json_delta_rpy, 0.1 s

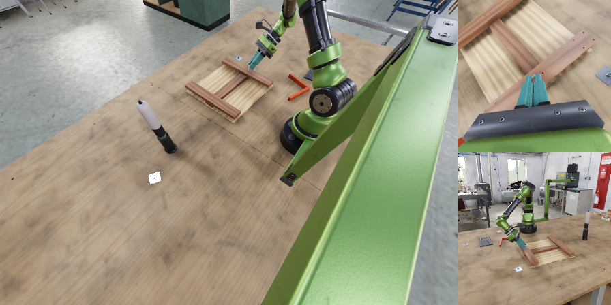R 381 -198 63, 33 55 -77, 84 -54 -3, 6. Camera 19 449 527, 29 -37 -88, -79 -61 0

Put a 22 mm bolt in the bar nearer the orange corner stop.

{"arm": {"position": {"x": 0.4, "y": 0.3, "z": -1.0}, "grip": 0.00}}
